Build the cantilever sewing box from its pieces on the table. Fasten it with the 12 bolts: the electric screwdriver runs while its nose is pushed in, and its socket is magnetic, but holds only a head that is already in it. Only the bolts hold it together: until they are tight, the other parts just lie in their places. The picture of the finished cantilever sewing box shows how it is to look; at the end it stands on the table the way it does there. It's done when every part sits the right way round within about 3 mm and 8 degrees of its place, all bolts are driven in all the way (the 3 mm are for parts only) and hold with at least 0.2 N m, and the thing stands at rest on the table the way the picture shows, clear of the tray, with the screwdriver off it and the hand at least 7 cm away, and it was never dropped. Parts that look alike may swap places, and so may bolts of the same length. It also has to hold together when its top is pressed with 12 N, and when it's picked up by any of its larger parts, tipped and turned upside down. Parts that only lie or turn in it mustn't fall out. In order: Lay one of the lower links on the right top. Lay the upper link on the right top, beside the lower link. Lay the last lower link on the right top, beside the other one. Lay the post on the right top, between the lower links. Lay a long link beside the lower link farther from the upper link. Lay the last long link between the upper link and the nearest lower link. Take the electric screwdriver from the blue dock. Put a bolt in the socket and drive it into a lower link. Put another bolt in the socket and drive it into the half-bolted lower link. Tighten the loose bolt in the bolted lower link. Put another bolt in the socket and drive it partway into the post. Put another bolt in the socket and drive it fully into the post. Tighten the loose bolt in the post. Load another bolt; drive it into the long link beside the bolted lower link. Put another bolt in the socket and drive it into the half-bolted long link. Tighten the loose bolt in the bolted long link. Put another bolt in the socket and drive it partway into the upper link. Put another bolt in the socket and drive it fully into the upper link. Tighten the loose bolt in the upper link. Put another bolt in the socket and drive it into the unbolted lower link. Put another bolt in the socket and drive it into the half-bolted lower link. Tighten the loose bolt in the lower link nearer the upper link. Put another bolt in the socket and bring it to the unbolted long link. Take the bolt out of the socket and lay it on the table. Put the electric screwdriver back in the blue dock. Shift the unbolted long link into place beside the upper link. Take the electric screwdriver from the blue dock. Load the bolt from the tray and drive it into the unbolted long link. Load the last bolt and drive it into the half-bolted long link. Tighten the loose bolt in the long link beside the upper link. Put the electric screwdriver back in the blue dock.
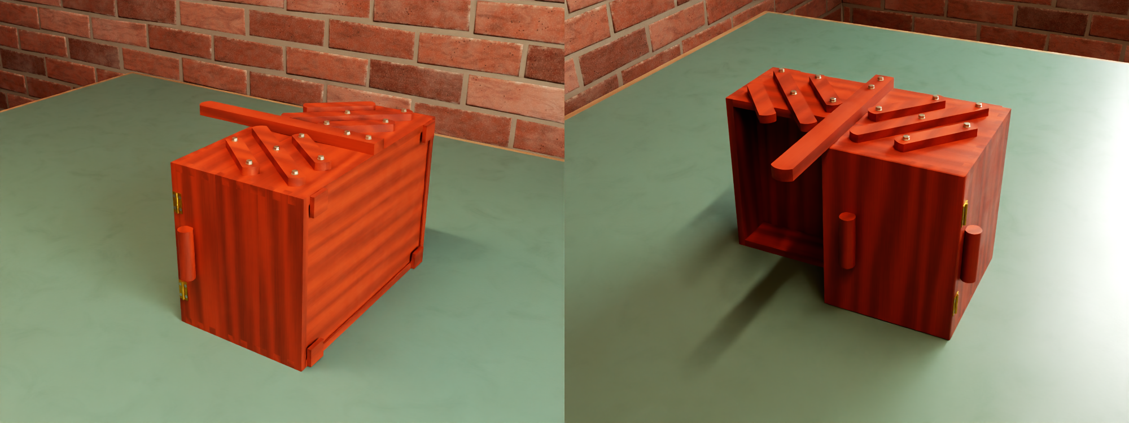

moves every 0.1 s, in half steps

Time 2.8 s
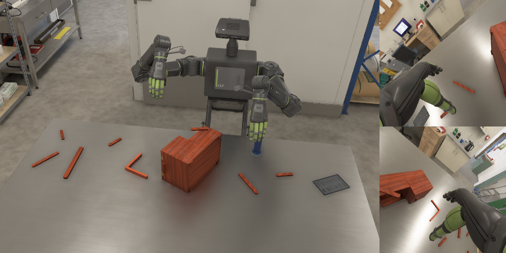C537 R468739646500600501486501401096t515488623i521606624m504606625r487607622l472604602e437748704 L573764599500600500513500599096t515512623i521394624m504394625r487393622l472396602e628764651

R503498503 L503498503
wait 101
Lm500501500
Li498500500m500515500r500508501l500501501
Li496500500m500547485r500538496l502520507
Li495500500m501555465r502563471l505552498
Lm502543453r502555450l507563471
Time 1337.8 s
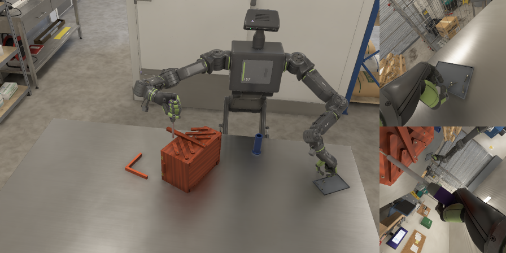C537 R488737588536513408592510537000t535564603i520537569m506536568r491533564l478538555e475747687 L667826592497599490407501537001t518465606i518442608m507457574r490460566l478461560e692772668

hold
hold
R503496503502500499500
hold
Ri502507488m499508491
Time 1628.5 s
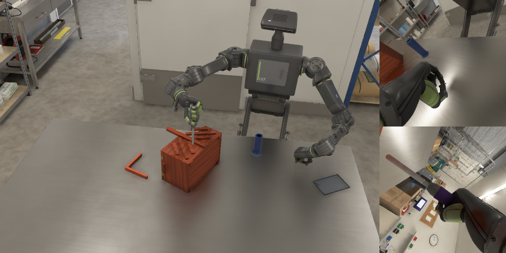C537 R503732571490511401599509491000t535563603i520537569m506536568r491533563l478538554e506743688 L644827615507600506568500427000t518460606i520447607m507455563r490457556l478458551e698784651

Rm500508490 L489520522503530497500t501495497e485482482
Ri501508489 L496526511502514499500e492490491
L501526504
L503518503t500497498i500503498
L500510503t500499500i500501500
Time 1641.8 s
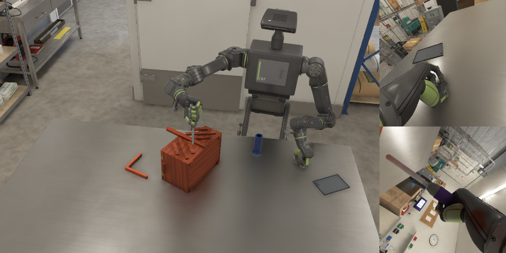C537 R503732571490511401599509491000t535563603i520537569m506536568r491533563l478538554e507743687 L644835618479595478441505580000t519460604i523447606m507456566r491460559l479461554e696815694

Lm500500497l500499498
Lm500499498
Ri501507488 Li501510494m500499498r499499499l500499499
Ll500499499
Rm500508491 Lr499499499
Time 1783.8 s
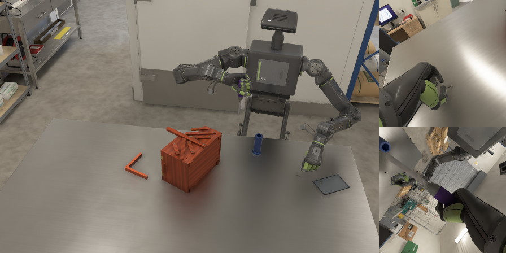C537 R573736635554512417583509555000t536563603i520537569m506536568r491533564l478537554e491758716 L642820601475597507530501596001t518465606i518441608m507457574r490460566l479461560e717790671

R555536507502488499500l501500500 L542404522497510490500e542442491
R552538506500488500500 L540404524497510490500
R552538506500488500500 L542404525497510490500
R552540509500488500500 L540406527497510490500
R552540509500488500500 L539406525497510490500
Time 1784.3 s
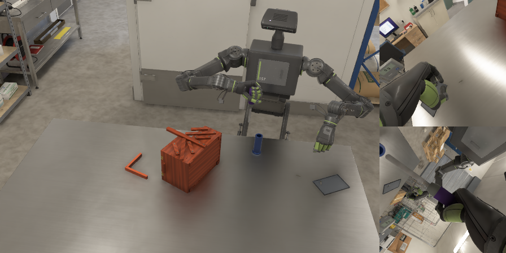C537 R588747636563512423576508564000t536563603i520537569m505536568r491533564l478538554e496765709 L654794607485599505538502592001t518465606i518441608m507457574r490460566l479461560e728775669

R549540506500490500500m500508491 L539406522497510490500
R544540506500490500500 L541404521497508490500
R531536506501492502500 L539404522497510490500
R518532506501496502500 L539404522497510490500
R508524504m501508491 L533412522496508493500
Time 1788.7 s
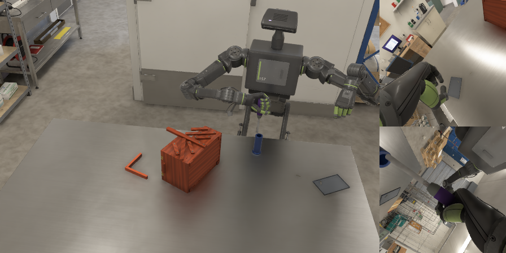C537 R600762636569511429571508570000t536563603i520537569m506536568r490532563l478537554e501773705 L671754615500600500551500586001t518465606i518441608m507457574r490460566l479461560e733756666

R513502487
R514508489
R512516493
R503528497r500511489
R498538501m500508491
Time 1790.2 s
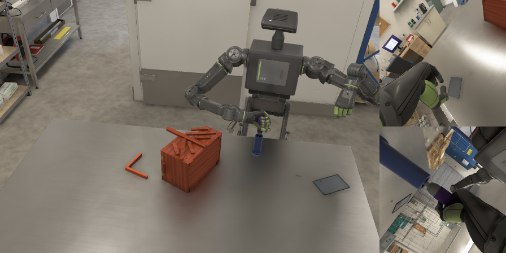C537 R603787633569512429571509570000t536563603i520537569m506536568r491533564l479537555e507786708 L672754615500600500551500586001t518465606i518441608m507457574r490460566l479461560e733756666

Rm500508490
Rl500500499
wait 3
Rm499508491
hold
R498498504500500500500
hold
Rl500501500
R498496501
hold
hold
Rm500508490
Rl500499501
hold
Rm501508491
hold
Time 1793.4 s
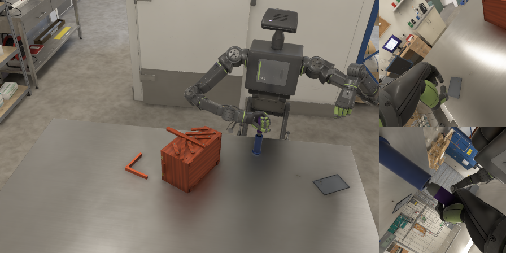C537 R603788633569511429571509570000t536563603i520537569m506536568r490532563l478538554e507786708 L672754615500600500551500586001t518465606i518441608m507457574r490460566l479461560e733756666

R498508504
R498508504
R500508503
R498508501m500508491
R498506501
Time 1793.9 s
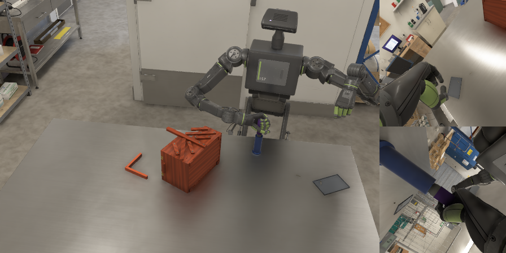C537 R603790634569511429571509570000t536563603i520537569m505536568r491532563l479538554e508787709 L672754615500600500551500586001t518465606i518441608m507457574r490460566l479461560e733756666

R498504504
R498504504
Rl500499501
hold
hold
Rm501508491
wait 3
Ri501507488l500501500
R497500503500500500500t499502499i500503497m500502498r500501499
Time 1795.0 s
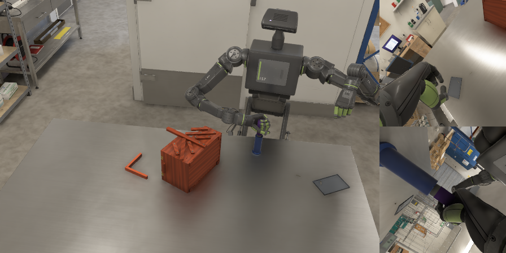C537 R603791634569512429571508570000t536563603i520537569m506536568r491532563l478537555e508788709 L672754615500600500551500586001t518465606i518441608m507457574r490460566l479461560e733756666

Rt499496504i500499506m500502500
Rt496480516i501505534m499504519r499501511l500498503
Rt489452523i502532554m499530548r498516540l501497525
R498498501499500498500t484438517i504566548m499562553r495548555l498519549
Rt484450506i501561524m499558536r497571544l494558547
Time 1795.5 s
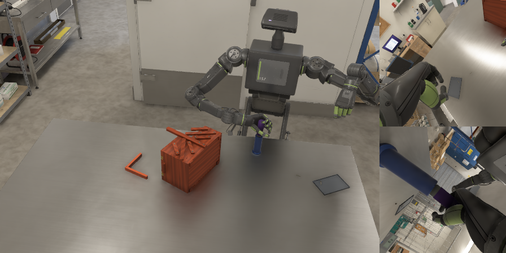C537 R602792634569512429571508570026t527522626i521565625m505560616r489545604l479534581e508788709 L671754615500600500551500586001t518465606i518441608m507457574r490460566l479461560e733756666

Rt488466497i500535502m499540511r498560518l493564525
Ri498513496m499520499l497546500
Rr501511498l500515495
Ri500506498m500506499l500509496
hold
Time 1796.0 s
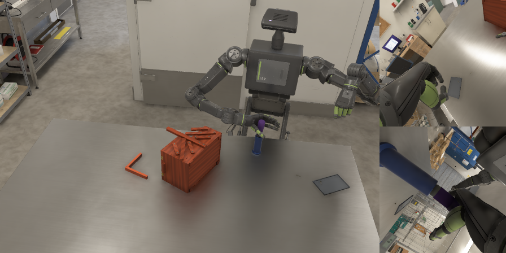C537 R602792634569511429571508570096t515488623i521605624m504606625r488606622l473599605e508788709 L671754615500600500551500586001t518465606i518441608m507457574r490460566l479461560e733756666

Rl499505497
hold
hold
R495498504l500501500
R491498505
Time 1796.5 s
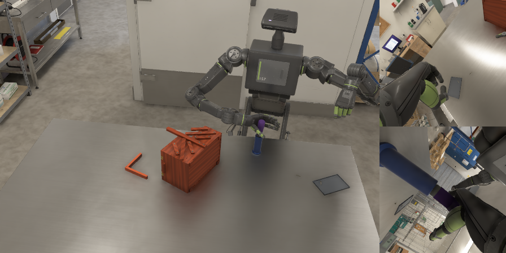C537 R602792634569511429571508570096t515488623i521606624m504606625r488606622l472604602e508788710 L672754615500600500551500586001t518465606i518441608m507457574r490460566l479461560e733756666

R482496510
R473494517
R459490532
R448488550
R440486560
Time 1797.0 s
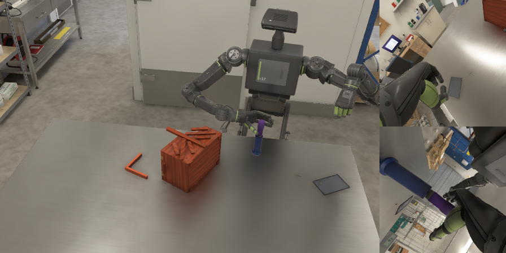C537 R594790640569511429571508570096t515488623i521606624m504606625r488606622l472605602e502786718 L672754615500600500551500586001t518465606i518441608m507457574r490460566l479461560e733756666

R439484564
R445468556
R456442544
R473418530
R486402517
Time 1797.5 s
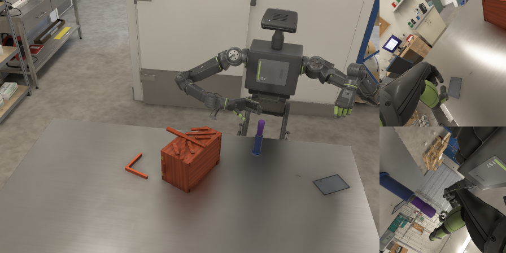C537 R581778653569511429571508570096t515488623i521606624m504606625r488607622l472605602e493775733 L671754616500600500551500586001t518465606i518441608m507457574r490460566l479461560e733756666

R494396508
R495394507
R495400507
R494412508
R494430505
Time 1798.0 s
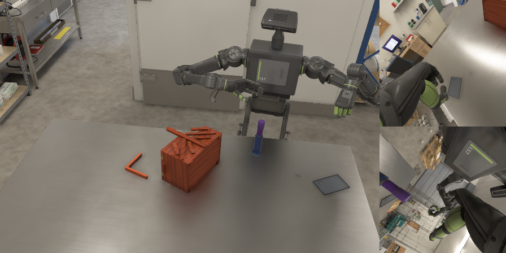C537 R579751655569511429571508570096t515488623i521606624m504606625r488607622l472605602e489765729 L671754615500600500551500586001t518465606i518441608m507457574r490460566l479461560e733756666

R495450504
R498470504
R500486503
hold
hold
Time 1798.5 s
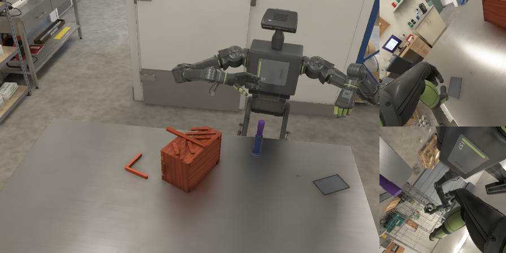C537 R579744655569511429571508570096t515488623i521606624m504606625r488607622l472605602e489762727 L671754615500600500551500586001t518465606i518441608m507457574r490460566l479461560e733756666

hold
hold
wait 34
B501495499
B502486498
B504474497
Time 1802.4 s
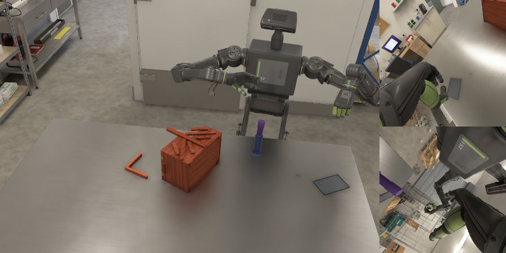C537 R576744656569511429571508570096t515488623i521606624m504606625r488607622l472605602e486763728 L668754616499600500551501586001t518465606i518441608m507457574r490460566l479461560e730756666

B506463495
B508452493
B509445492
B510441492
B510438491
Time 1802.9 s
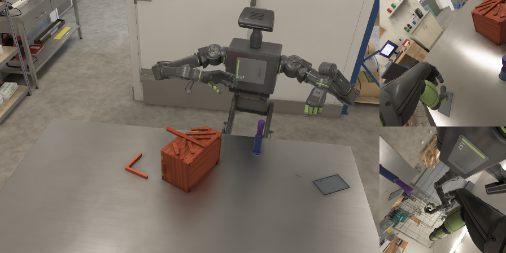C537 R547745660567511427573508568096t515488623i521606624m504606625r488607622l472605602e460762735 L639754618500600500553500585001t518465606i518441608m507457574r490460566l479461560e702756666

B510438491
B510440492
B509445492
B508451493
B506461494
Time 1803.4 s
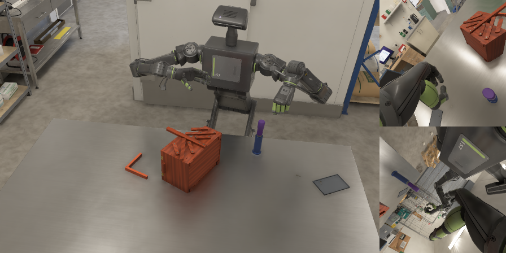C537 R513745666565511425575508566096t515488623i521606624m504606625r488606622l472605602e429762743 L604754621500600500556500583001t518465606i518441608m507457574r490460566l479461560e669756667

B505471496
B503483498
B502493499
B502492499
B504482497
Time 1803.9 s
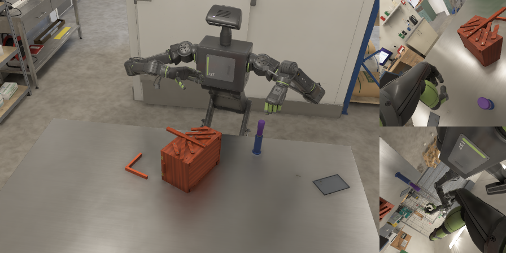C537 R505744668564511424575509565096t515488623i521606624m504606625r488607622l472605602e419763745 L594754621499600500556500583001t518465606i518441608m507457574r490460566l479461560e659755668

B508469495
B511459494
B513450493
B514443492
B515440491
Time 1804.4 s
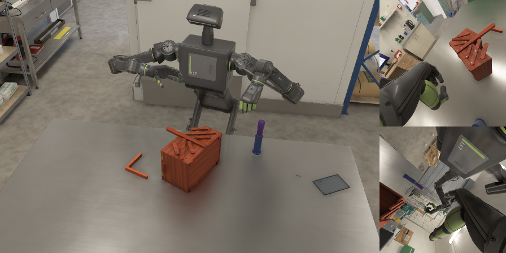C537 R474745672562511422577508563096t515488623i521606624m504606625r488607622l472605602e396762752 L563754623500600500559500581001t518465606i518441608m507457574r490460566l479461560e632756667

B515439490
B515440490
B514443492
B513448493
B511457493
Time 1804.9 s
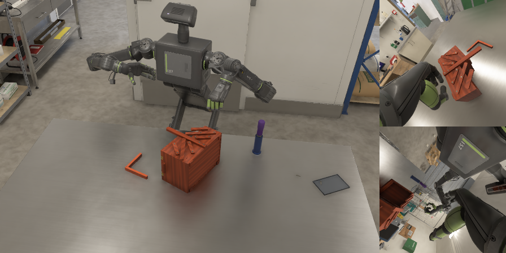C537 R440745678560511421579508561096t515488623i521606624m504606625r488607622l472605602e364762759 L527754626500600500561500579001t518465606i518441608m507457574r490460566l479461560e598756668

B509466494
B506477497
B503488499
hold
hold
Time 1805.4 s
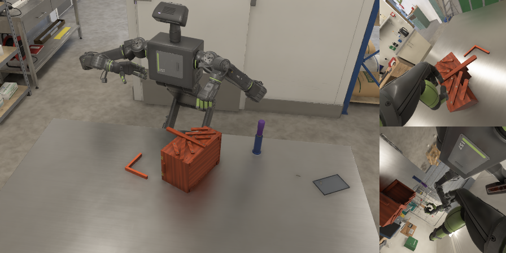C537 R432744679559511420580508560096t515488623i521606624m504606625r488607622l472605602e353762762 L518754627500600500562500578001t518465606i518441608m507457574r490460566l479461560e586755669

hold
hold
hold
hold
hold
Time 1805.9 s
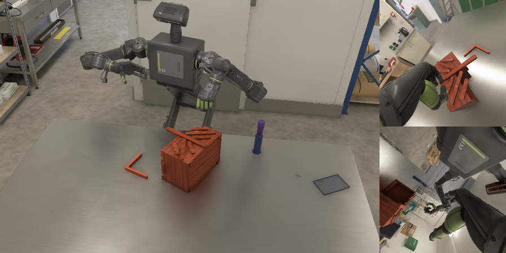C537 R432745679559511420580508560096t515488623i521606624m504606625r488607622l472605602e353763763 L518754627500600500562500578001t518465606i518441608m507457574r490460566l479461560e586756669

hold
hold
L500498503
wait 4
L500500497500502500500i500499500
L496502485500506500500
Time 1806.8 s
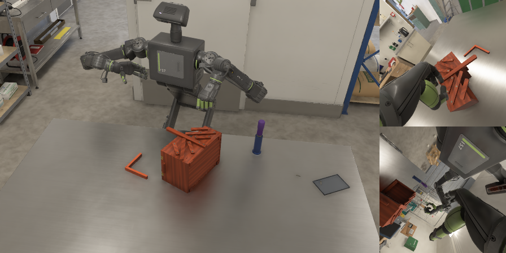C537 R432744679559511420580508560096t515488623i521606624m504606625r488607622l472605602e353763763 L518754627500600500562500578001t518465606i518441608m507457574r490460566l479461560e586756669

L490508469500510500500t500502501i500498500
L483514452500516500500
L478520435500522500500t500504501i499497500
L473522424500528500500t500503500
L471522418497530500500t500504500i499496500
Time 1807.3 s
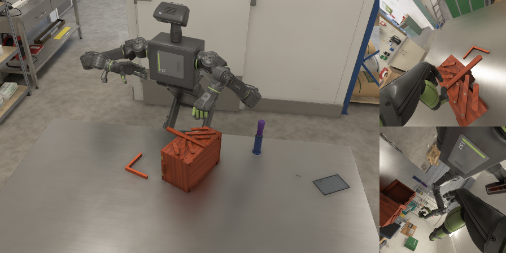C537 R432744679559511420580508560096t515488623i521606624m504606625r488607622l472605602e353762763 L514758615500600501573500568005t518468607i518438608m507457574r490460566l479461560e577759662

L470522413497530500500
L471522415497530500500t500504500i500496500
L471522415498530501500
L471522415498528501500t499504500i499496500
L472522419497526500500
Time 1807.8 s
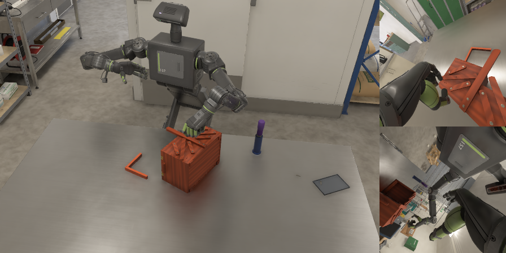C537 R432744679559511420580508560096t515488623i521606624m504606625r488607622l472605602e353762763 L505766588499600501590500543013t517473607i517433608m507457574r490460566l479461560e558758651

L474520425497526500500t499503500i499497500
L479520437497522500500
L484522449497518500500
L490524466497512500500
L496524485
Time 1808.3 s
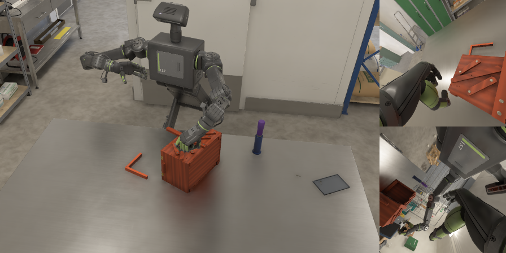C537 R432744679559511420580508560096t515488623i521606624m504606625r488607622l472605602e353762763 L500772573499600501597500525018t517476607i517430608m507457574r490460566l479461560e538745645

L502522496
L501516502
L503508503
L500502503
L500498503
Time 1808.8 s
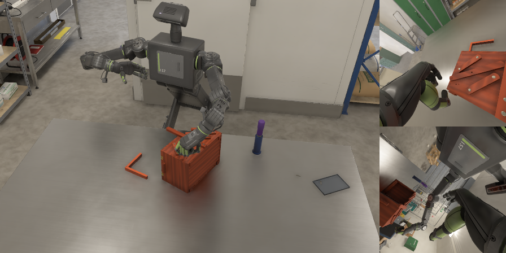C537 R432744679559511420580508560096t515488623i521606624m504606625r488607622l472605602e353762763 L500777572500600500597500525018t517476607i517430608m507457574r490460566l479461560e538747645

hold
hold
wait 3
L501498502500502500500
hold
hold
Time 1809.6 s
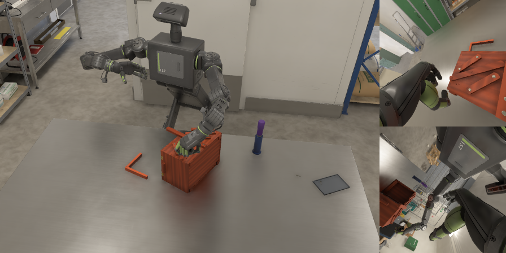C537 R432744679559511420580508560096t515488623i521606624m504606625r488607622l472605602e353762763 L500777572500600500597500524018t517476607i517430608m507457574r490460566l479461560e537747645

hold
hold
L501498504
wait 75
L500498503
L498500504500502500500
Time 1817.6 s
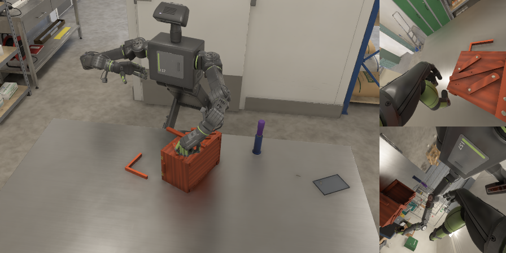C537 R432744679559511420580508560096t515488623i521606624m504606625r488607622l472605602e353762763 L500777572500600500597500524018t517476607i517430608m507457574r490460566l479461560e538747645

L497500505500504500500
L497500505500506500500
L495502507500508500500
L494504508500508500500
L494506508500510500500
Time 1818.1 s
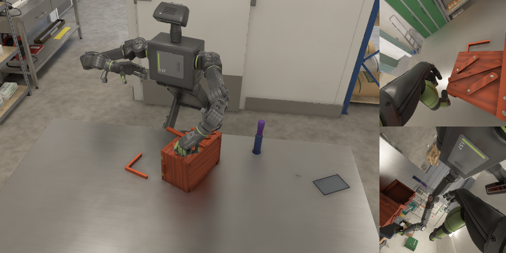C537 R432744679559511420580508560096t515488623i521606624m504606625r488607622l472605602e353762763 L498778573500600500598500518018t517476607i517430608m507457574r490460566l479461560e536746644

L494506508500510500500
L494504508500510500500
L494504508500510500500
L494502508500510500500
L492504509500510500500
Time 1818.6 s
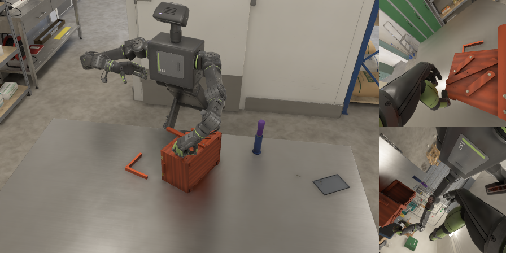C537 R432744679559511420580508560096t515488623i521606624m504606625r488607622l472605602e353762763 L496780574500600500600500509018t517476607i517430608m507457574r490460566l479461560e532744644

L492504509500510500500
L495504509499510498500
L494504508499510498500
L494506508500510500500
L493502511500510500500
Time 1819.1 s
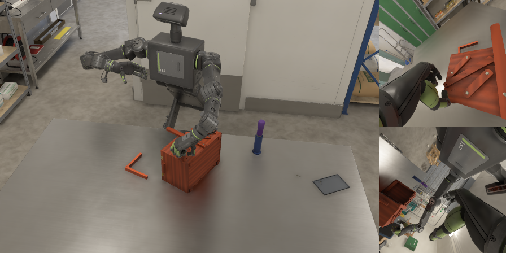C537 R432744679559511420580508560096t515488623i521606624m504606625r488607622l472605602e353762763 L495781575500600500600500500018t517476607i517430608m507457574r490460566l479461560e527740644

L496502511500508500500
L499504508
L499506506500504500500
L499508506
L499508506500502500500e500508500
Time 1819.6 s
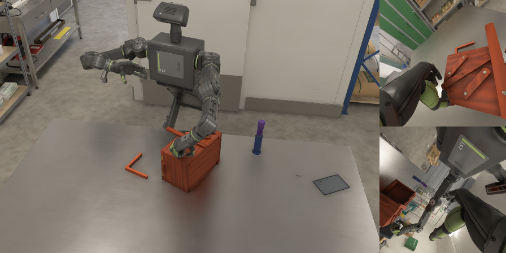C537 R432744679559511420580508560096t515488623i521606624m504606625r488607622l472605602e353762763 L494784576500600500600500494018t517476607i517430608m507457574r490460566l479461560e525739644

L499508506
L501510504
L501510504
L501508504
L501508504
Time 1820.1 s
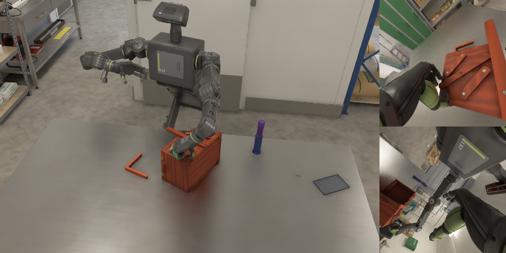C537 R432745679559511420580508560096t515488623i521606624m504606625r488607622l472605602e353762763 L493787576500600500600500494018t517476607i517430608m507457574r490460566l479461560e526742644

L501506504
L501504504
L503502503e490492500
L503504503
L499498506e503506500
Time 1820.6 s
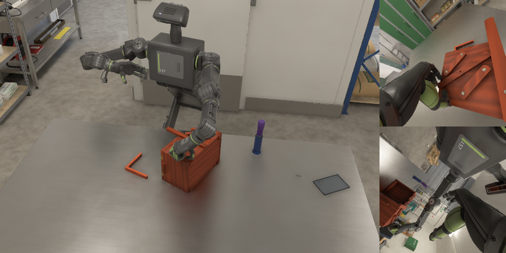C537 R432745679559511420580508560096t515488623i521606624m504606625r488607622l472605602e353763763 L493788576500600500600500494018t517476607i517430608m507457574r490460566l479461560e525741644

hold
Li500499500
L503498503
hold
hold
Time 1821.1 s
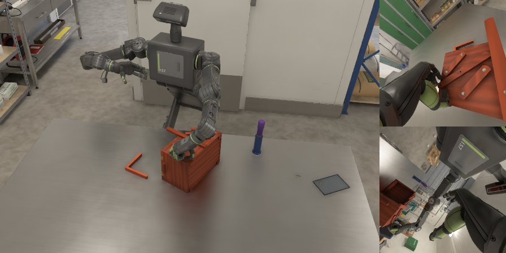C537 R432745679559511420580508560096t515488623i521606624m504606625r488607622l472605602e353762763 L493788576500600500600500494018t517476607i517429608m507457574r490460566l479461560e526742644

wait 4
L501500504
hold
L501502504
L501504504t500499500i500501500
Lt500498499
Lt501496499i501503500m500500498r500500498l500499498
Lt501494498i501505498m500500497r500500497l500500497
L503504503t501494499i501505499m500500497r500500497l501500497
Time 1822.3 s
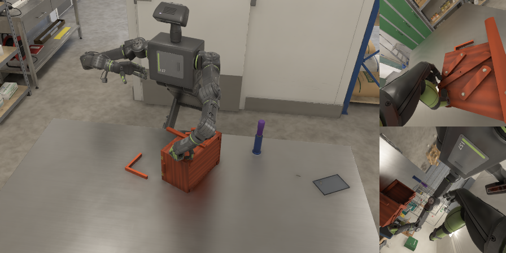C537 R432745679559511420580508560096t515488623i521606624m504606625r488607622l472605602e353762763 L493788576500600500600500494013t517473606i518432606m507457573r490460565l479461558e526743644

Li500504499m500500497r500500497l501500497
L503496503t500497500i500503500m500500497r500500497
L503498503t500497500i500503500m500500497r500500497l500500498
L501500504i500503500m500500497r500500497l500500498
L501508504t500504501i499497502m500500505r500501503l500501503
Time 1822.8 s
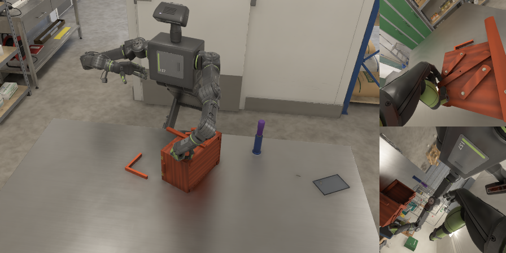C537 R432745679559511420580508560096t515488623i521606624m504606625r488606622l472605602e353762763 L493788576500600500600500494005t517467605i518438605m507457568r490460560l479461555e526743644

L501498504t500505502r500500505l500500505
Lt500506502i499495503
Li499496503r500499503
Li499497502
Li499496502
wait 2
Li499497502
